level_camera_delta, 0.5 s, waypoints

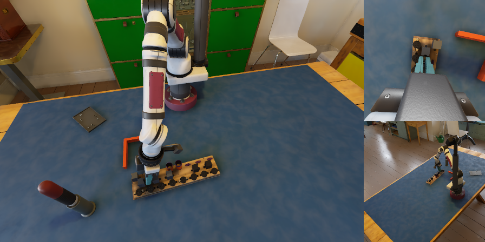R -133 568 217, -22 97 -10, -29 3 96, 6. Camera 614, -2 77 64, 100 3 0

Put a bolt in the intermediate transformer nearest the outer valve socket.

R497503499500500500494
